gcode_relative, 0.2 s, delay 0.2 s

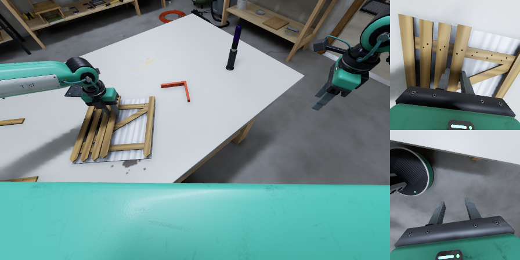R 461 -391 203, 0 -1 -100, 86 -50 0, 50. L 528 360 42, 0 0 -100, 9 -100 0, 26. Base. Camera 122 0 570, 52 0 -85, 1 -100 0

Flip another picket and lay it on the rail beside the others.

T2 G91 G1 X-0.2 Y-0.2 Z-4.9 A0.0 B0.0 C0.0 S24.4
